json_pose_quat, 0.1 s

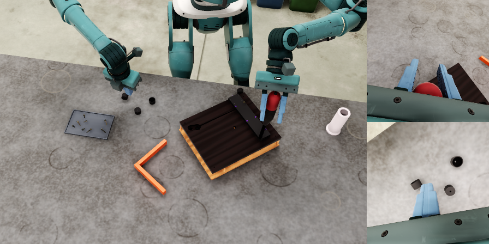R 369 -344 823, -14 11 -98, 53 85 2, 0. L 627 54 991, 73 -19 -65, -30 -95 -7, 35. Base. Camera 1154 -239 1830, -54 6 -84, 10 100 0
{"right": {"position": [0.369, -0.344, 0.823], "rotation": [0.080, -0.273, -0.958, -0.033], "gripper": 0.000}, "left": {"position": [0.627, 0.054, 0.991], "rotation": [0.033, 0.896, -0.155, 0.414], "gripper": 0.035}, "base": [0.000, 0.000, 0.000]}

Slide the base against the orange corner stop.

{"right": {"position": [0.382, -0.325, 0.825], "rotation": [0.073, -0.403, -0.910, -0.055]}, "left": {"position": [0.624, 0.048, 0.987], "rotation": [0.025, 0.892, -0.166, 0.420], "gripper": 0.010}}
